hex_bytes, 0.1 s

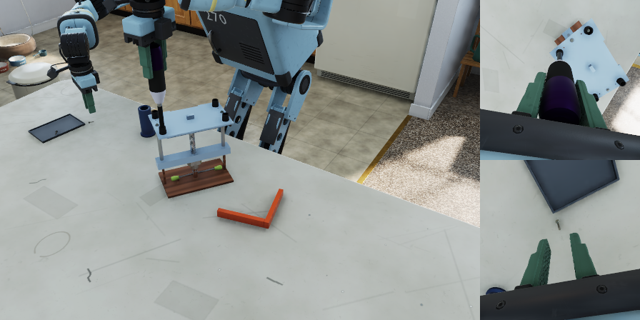R -493 706 1285, 1 100 0, -54 1 84, 27. L -190 408 912, -2 100 1, 50 0 86, 37. Base. Camera 762, -1 58 81, 100 1 0

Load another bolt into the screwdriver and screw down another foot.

800800800800800800C21800800800800800800FE5800800800
